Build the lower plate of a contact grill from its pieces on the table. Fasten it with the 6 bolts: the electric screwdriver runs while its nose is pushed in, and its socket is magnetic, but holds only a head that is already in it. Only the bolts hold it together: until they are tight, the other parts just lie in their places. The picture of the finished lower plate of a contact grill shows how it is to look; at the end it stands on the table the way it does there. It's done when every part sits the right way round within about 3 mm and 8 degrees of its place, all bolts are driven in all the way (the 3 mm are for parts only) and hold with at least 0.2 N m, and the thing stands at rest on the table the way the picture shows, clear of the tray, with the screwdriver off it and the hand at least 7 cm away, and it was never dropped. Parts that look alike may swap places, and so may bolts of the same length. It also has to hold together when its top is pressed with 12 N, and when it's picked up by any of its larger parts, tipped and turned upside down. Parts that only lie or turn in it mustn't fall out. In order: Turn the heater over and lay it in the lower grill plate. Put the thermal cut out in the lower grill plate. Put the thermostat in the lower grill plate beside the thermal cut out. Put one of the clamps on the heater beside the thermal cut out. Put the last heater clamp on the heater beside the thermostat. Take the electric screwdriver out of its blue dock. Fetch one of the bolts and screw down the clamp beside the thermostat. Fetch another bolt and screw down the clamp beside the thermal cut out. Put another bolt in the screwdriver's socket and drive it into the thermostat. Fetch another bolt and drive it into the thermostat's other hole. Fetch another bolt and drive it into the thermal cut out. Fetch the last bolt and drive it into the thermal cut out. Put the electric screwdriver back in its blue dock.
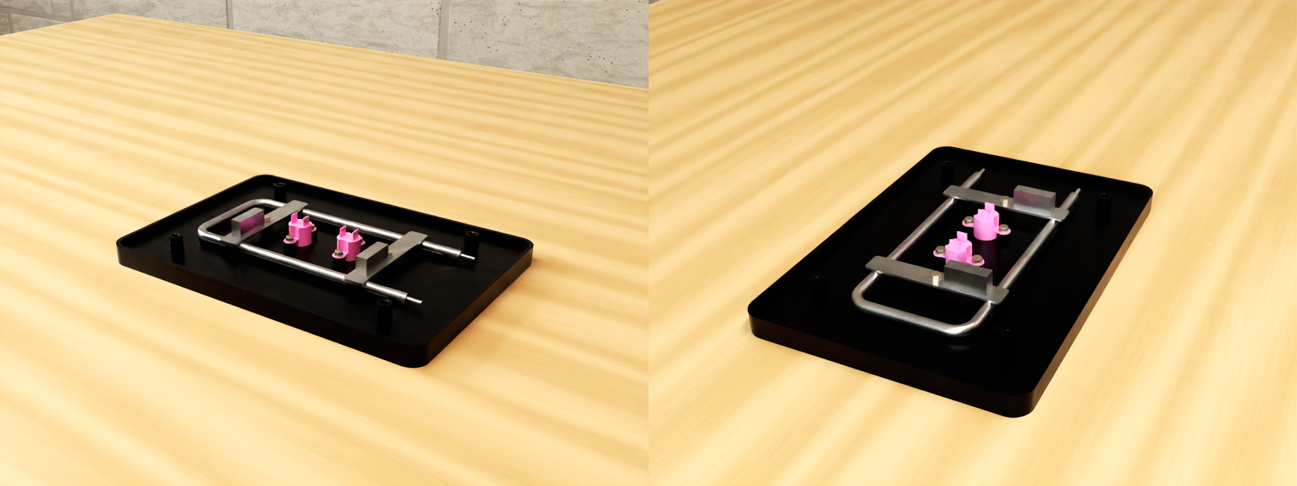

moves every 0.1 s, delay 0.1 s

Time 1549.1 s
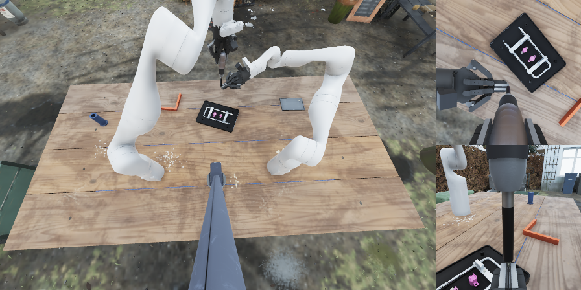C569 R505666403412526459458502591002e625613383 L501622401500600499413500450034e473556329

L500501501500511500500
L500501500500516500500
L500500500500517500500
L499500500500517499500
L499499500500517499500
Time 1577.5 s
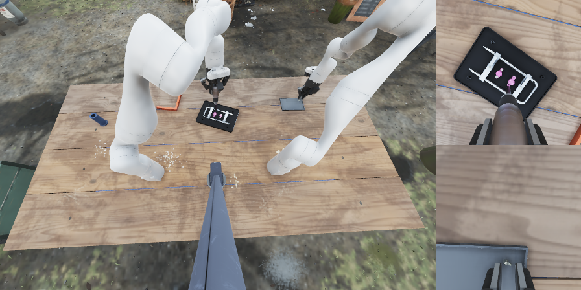C569 R633691403499600500600501504015e614553353 L493647379500600499404499473034e474547305

hold
hold
hold
hold
hold
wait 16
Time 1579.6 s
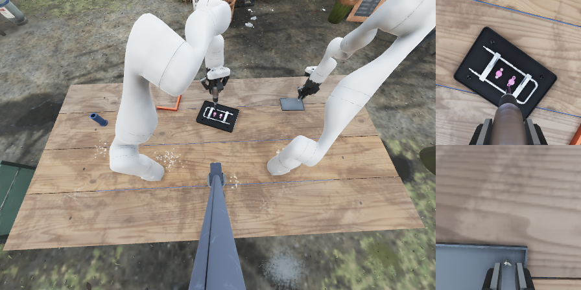C569 R633691403499600500600501504015e614553353 L493647379500600499404499473034e474547305

hold
hold
hold
hold
hold
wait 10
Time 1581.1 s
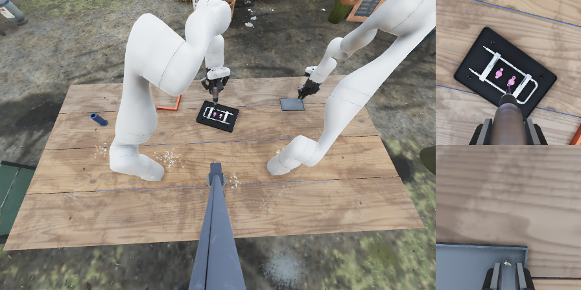C569 R633691403499600500600501504015e614553353 L493647379500600499404499473034e474547305

hold
hold
hold
hold
hold
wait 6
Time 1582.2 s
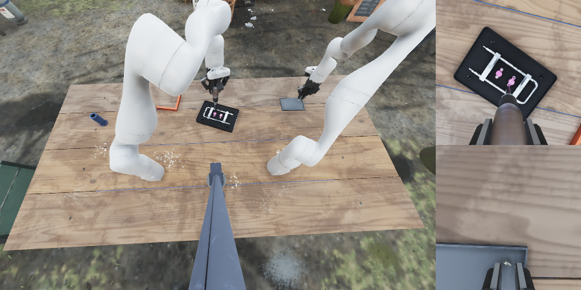C569 R633691403499600500600501504015e614553353 L493647379500600499404499473034e474547305

hold
hold
hold
hold
hold
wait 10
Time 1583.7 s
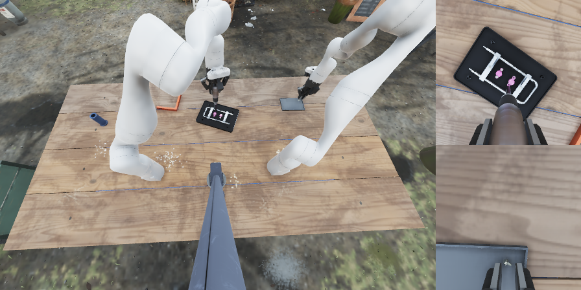C569 R633691403499600500600501504015e614553353 L493647379500600499404499473034e474547305

hold
hold
hold
hold
hold
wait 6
